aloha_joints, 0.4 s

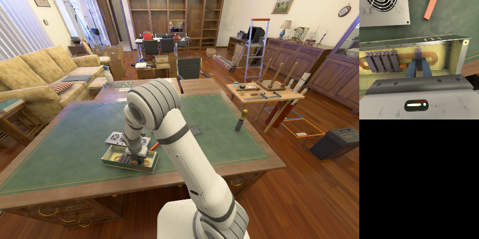R joints -43 33 114 0 33 -121, 412 328 37, 0 0 -100, -28 -96 0, 15. Torso joints 430. Base. Camera 7 140 709, 74 -9 -66, -12 -99 0
[-0.750, 0.583, 1.993, 0.004, 0.571, -2.113, 0.13, 0.430, 0.000, 0.000, 0.000]

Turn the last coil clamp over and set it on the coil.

[-0.749, 0.587, 1.994, 0.003, 0.564, -2.113, 0.00, 0.430, 0.000, 0.000, 0.000]
